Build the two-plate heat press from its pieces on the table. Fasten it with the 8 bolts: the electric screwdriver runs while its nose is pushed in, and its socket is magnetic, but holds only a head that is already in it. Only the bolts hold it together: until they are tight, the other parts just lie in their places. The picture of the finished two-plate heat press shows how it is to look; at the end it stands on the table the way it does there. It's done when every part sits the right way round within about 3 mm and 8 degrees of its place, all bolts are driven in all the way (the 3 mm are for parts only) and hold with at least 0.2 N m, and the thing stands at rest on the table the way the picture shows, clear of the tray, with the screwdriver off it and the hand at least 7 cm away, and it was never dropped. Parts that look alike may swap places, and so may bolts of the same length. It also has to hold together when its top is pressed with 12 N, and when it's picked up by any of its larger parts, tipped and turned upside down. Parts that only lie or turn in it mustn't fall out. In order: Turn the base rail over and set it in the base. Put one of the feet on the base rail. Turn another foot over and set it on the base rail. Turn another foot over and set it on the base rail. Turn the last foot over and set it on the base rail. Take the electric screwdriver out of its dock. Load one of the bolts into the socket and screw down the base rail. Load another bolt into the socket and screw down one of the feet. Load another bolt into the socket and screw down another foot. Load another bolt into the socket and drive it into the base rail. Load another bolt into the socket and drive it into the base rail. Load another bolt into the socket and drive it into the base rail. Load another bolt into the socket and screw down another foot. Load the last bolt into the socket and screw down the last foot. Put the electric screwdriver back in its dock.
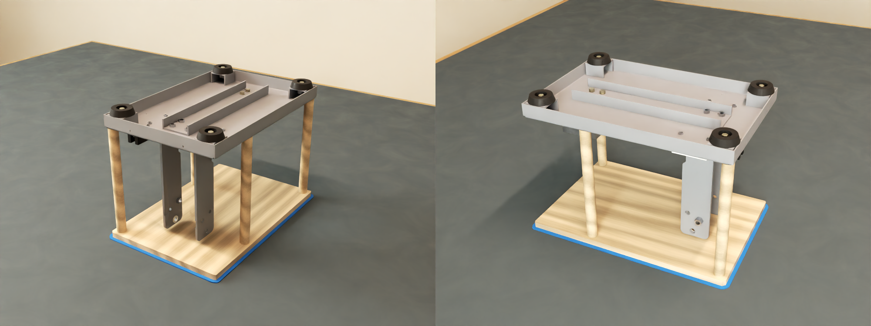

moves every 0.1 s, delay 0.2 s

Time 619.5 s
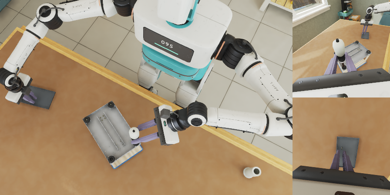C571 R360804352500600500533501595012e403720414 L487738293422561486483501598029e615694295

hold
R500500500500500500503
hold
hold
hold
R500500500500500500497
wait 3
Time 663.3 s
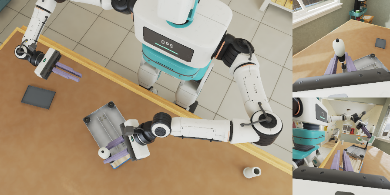C571 R431754361591509459459500409012e406720447 L462739275426562472466501594029e587688290

L501508500
hold
hold
L500507500
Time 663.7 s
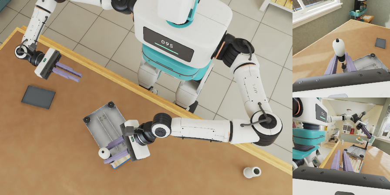C571 R431754361591509459459500409012e406720447 L462740275426562472466501594029e587689290

hold
hold
L500507500
hold
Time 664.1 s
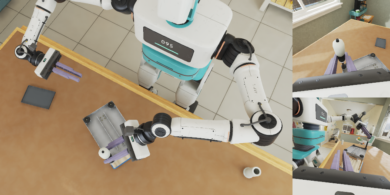C571 R431754361591509459459500409012e406720447 L462740275426562472466501594029e587689290

hold
hold
L500508500
hold
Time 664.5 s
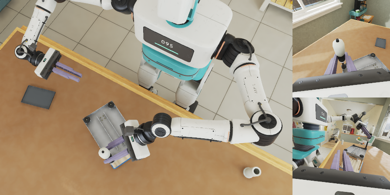C571 R431754361591509459459500409012e406720447 L462740275426562472466501594029e587689290

hold
hold
hold
hold
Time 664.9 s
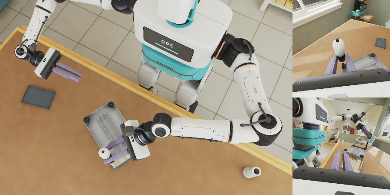C571 R431754361591509459459500409012e406720447 L462740275426562472466501594029e587689290

L501508500
hold
hold
hold
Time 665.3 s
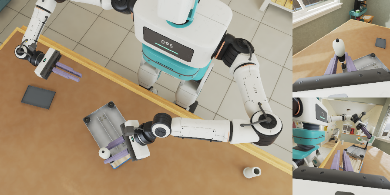C571 R431754361591509459459500409012e406720447 L462740275426561472466501594029e587689290

hold
hold
L500509500
hold
